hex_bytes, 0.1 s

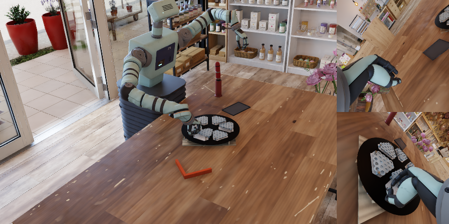R 69 969 1507, -3 100 -2, 78 3 62, 3, tips 14 27 90, 15 48 92, 6 37 55. L 408 712 2079, 0 100 0, -68 0 73, 10, tips 13 -27 105, 18 -51 105, 3 -50 105. Base. Camera 1007, -3 48 88, 100 7 0

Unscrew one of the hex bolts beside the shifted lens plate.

800800800800800800E89800800800800800800800800815800800800800800800DF7800800800800800800800800800800800800
